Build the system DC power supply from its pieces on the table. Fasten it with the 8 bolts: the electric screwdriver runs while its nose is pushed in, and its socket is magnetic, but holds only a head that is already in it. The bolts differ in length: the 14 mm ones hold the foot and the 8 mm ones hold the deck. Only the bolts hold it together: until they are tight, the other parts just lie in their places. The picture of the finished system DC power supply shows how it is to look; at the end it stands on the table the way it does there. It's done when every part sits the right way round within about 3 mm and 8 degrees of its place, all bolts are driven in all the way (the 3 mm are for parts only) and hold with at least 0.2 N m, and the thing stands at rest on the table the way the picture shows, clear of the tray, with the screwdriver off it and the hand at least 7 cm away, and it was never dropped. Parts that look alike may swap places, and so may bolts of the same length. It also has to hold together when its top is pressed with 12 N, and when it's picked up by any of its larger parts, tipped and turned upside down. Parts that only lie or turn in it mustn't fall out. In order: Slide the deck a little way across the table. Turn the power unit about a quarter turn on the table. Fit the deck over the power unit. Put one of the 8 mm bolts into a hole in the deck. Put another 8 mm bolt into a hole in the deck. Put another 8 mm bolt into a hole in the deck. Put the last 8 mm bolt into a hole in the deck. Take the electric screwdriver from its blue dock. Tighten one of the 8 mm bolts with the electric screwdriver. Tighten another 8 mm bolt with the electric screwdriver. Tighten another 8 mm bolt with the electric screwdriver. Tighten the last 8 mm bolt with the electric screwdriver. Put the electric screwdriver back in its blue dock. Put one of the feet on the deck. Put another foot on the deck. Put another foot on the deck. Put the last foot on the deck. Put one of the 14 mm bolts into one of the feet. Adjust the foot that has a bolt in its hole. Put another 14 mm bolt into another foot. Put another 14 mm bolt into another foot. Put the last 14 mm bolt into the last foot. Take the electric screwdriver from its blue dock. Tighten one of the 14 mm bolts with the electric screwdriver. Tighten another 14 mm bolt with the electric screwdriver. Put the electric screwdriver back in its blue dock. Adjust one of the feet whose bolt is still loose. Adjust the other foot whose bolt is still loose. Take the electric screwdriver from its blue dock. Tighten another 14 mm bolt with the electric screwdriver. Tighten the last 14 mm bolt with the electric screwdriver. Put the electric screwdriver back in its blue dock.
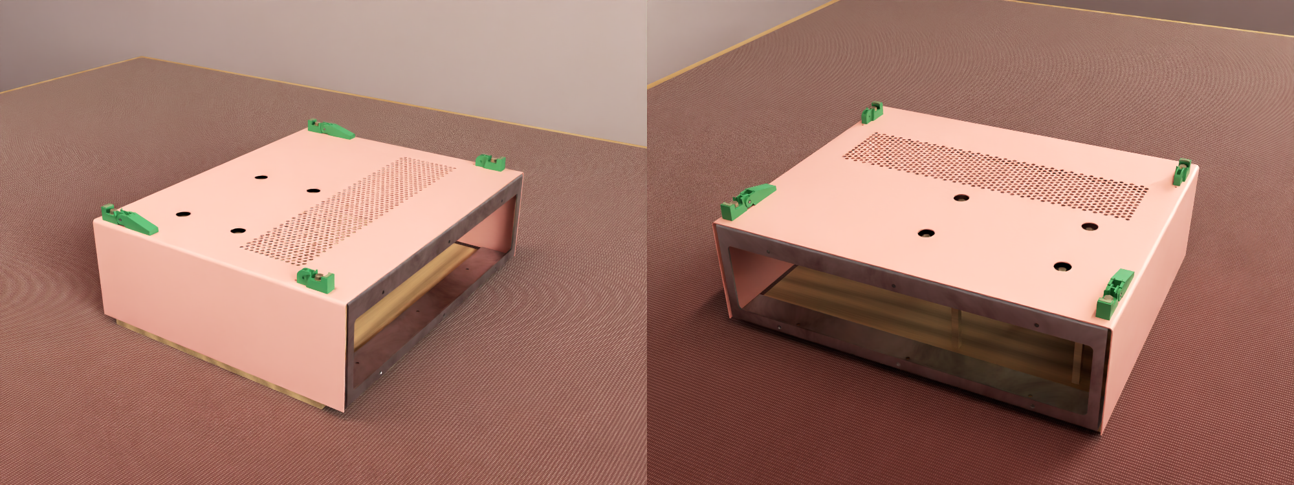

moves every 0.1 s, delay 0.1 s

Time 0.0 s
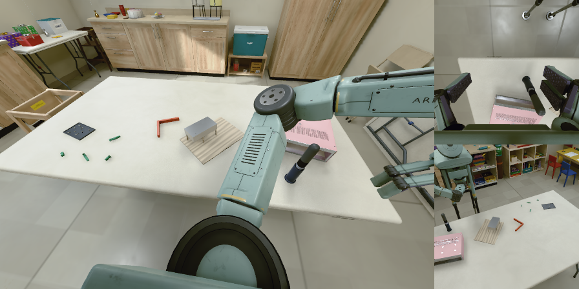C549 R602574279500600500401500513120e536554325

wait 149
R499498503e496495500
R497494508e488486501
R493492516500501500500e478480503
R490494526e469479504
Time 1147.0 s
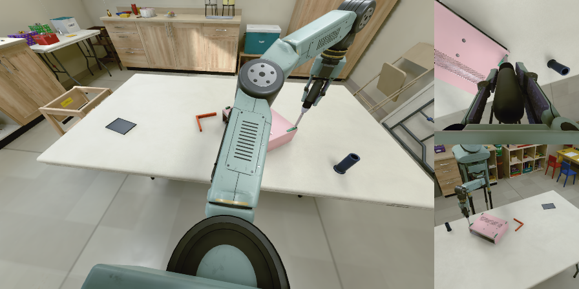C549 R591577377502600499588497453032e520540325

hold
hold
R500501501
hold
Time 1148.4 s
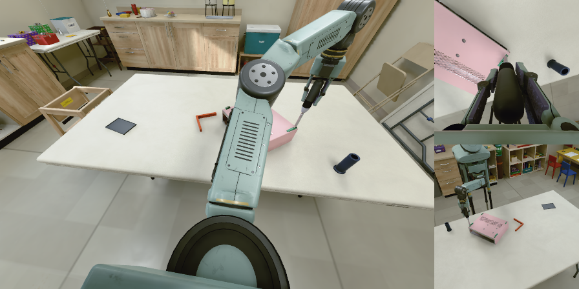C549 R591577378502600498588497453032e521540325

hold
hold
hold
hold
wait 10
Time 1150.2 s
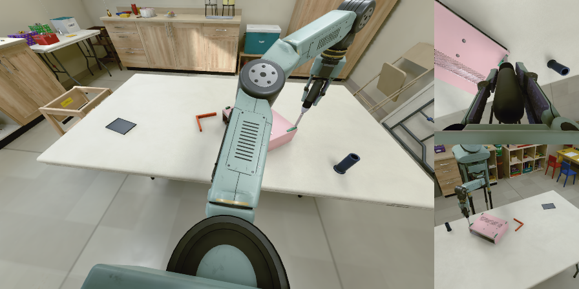C549 R591577378502600499588497453032e521540325

hold
R501501501
hold
hold
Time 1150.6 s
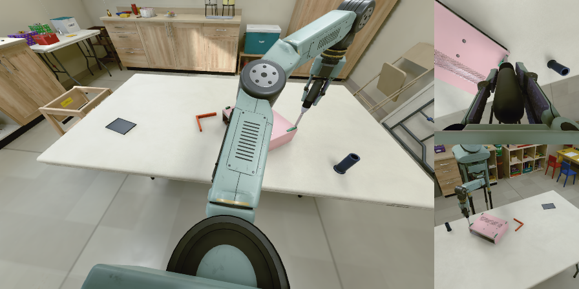C549 R591577378502600498588497453032e522540325

hold
hold
hold
hold
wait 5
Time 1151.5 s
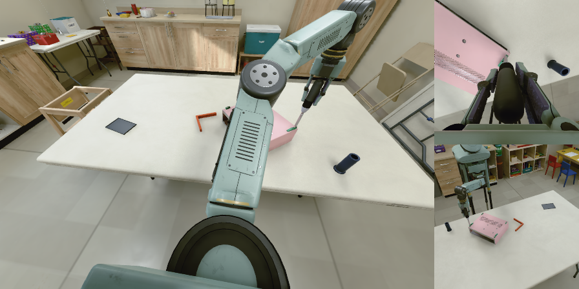C549 R591577378502600499588497453032e522540325

hold
hold
hold
hold
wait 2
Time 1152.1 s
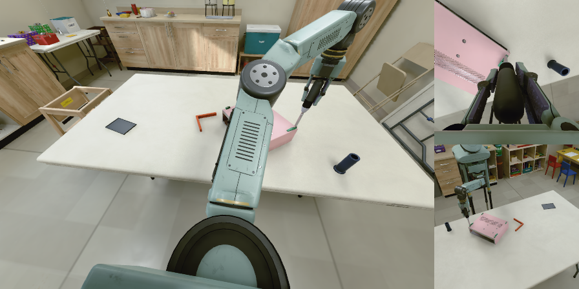C549 R591577378502600499588497453032e522540325

hold
hold
hold
hold
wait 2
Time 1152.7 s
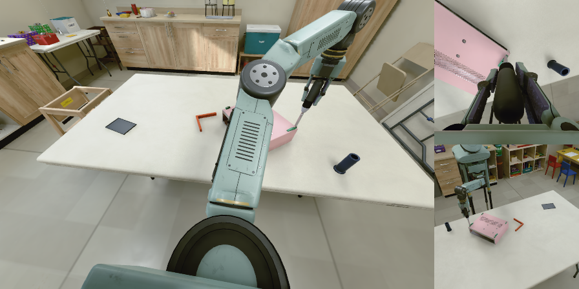C549 R591577378502600499588497453032e522540325

hold
hold
hold
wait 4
R500502500
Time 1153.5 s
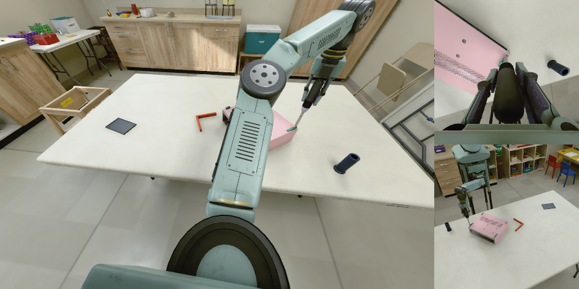C549 R591577378502600499588497453032e521540325

R500503500
hold
R500503501
R500504501
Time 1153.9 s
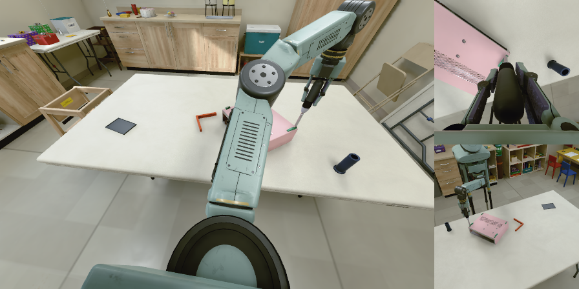C549 R591577378502600499588497453032e521540325

hold
hold
hold
R501504500
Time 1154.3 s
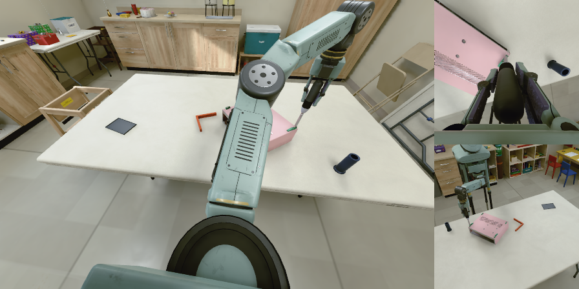C549 R591577378502600499588497453032e521540325

hold
hold
R499503501
R499504501
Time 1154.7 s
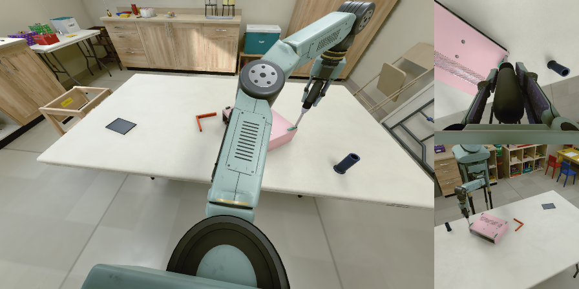C549 R592577378503600499588497453032e521541325

hold
hold
hold
hold
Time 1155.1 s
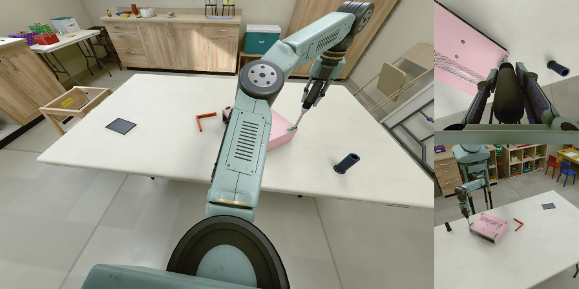C549 R592578378503600499588497453032e521541325

hold
R499504501
hold
hold
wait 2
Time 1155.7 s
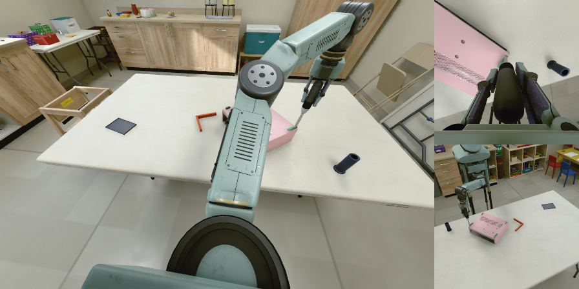C549 R591578378503600499588497453032e521541326

hold
R500505500
hold
R499504501
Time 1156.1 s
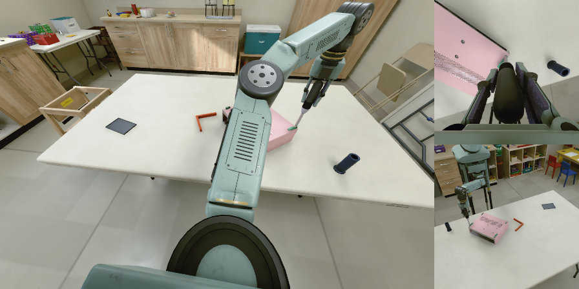C549 R592578378503600499588497453032e521541326

hold
hold
hold
hold
hold
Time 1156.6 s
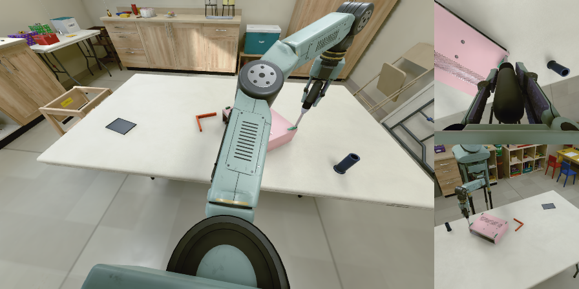C549 R592578378503600499588497453032e521541326

hold
hold
hold
hold
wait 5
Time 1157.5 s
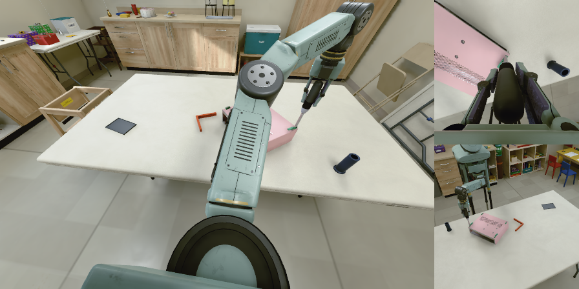C549 R592578378503600499588497453032e521541326

hold
hold
hold
hold
hold
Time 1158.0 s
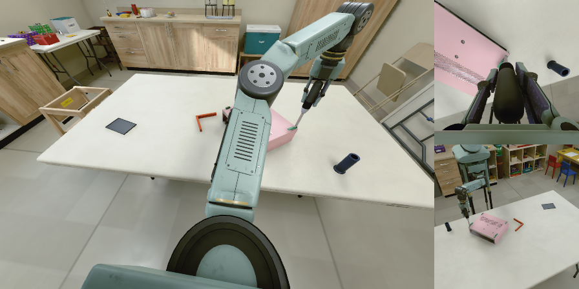C549 R592578378503600499588497453032e521541326

hold
hold
hold
hold
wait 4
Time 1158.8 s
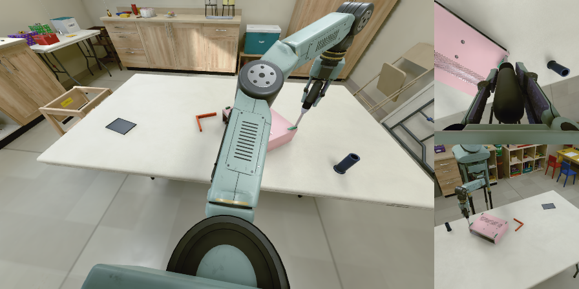C549 R592578378503600499588497453032e521541326

hold
Re500508503
hold
R499505501
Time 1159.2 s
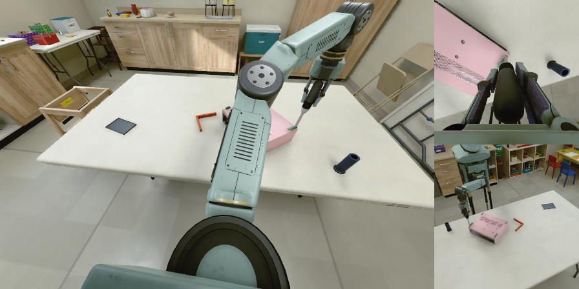C549 R592578378503600499588497453032e521542326

hold
hold
hold
hold
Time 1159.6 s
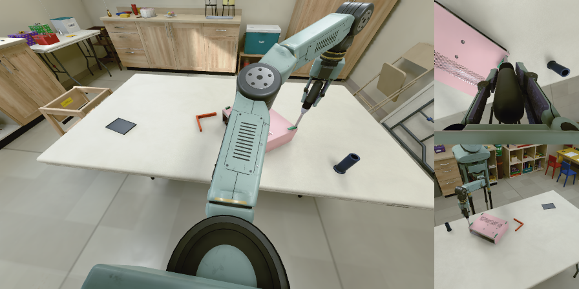C549 R592578378503600499588497453032e521542326

hold
hold
hold
hold
hold
